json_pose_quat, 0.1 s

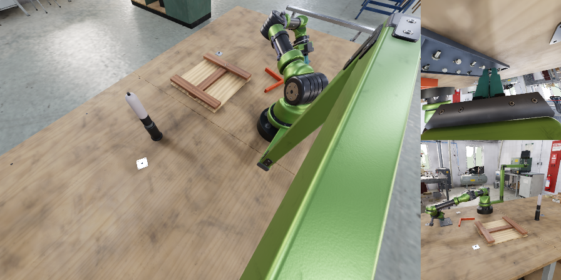R 47 -430 23, -64 37 -67, -50 -87 0, 6. Camera 19 449 527, 29 -37 -88, -79 -61 0
{"arm": {"position": [0.047, -0.430, 0.023], "rotation": [0.105, -0.882, 0.237, 0.394], "gripper": 0.006}}

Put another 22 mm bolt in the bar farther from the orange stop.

{"arm": {"position": [0.053, -0.429, 0.034], "rotation": [0.104, -0.885, 0.231, 0.390], "gripper": 0.000}}
